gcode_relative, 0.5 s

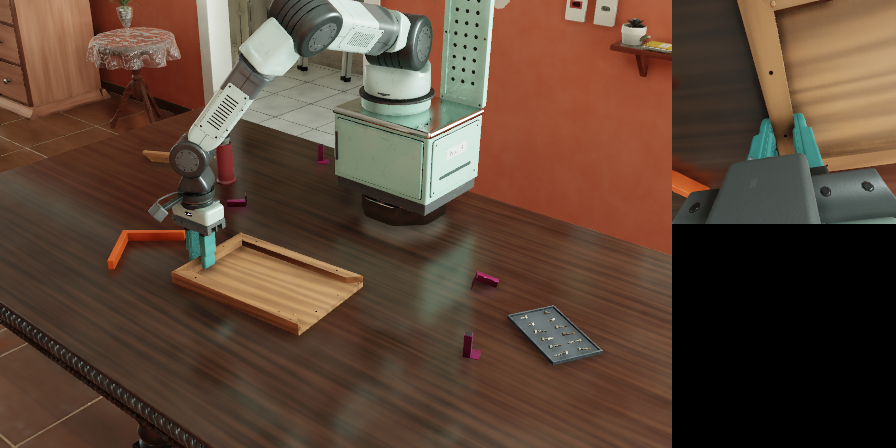R 484 -136 25, 0 -1 -100, -9 100 -1, 23. Camera 1365 983 815, -67 -58 -46, -65 76 0

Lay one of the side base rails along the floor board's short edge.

G91 G1 X0.6 Y-1.2 Z1.6 A0.3 B-0.1 C0.1 S34.0
